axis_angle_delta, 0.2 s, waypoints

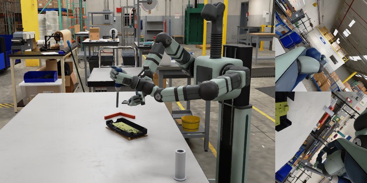R 614 26 172, 96 2 -27, -2 100 0, 0, tips 15 33 90, 16 43 92, 5 38 53, -9 37 47. L 691 11 354, 39 -83 40, -89 -45 -8, 0, tips 30 -52 87, 16 -30 66, 4 -28 63, -7 -24 60. Base. Camera 1260 1479 589, -43 -88 -22, -90 44 -1

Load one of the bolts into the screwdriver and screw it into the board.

right position: 0.3 0.5 0.0; rotation: -0.11 -0.72 0.68 2.4; gripper: 0.1; thumb: 0.1 0.9 -0.5; index: 0.2 -0.9 -0.6; middle: 0.0 0.0 0.0; ring: 0.0 0.0 0.0
left position: 0.0 -0.1 0.0; rotation: 0.62 0.15 -0.77 0.6; thumb: -0.2 -1.1 -0.7; index: 0.1 -0.6 -2.3; middle: 0.1 -0.8 -2.2; ring: -0.1 -1.2 -2.3
base: 0.0 -0.1 0.0
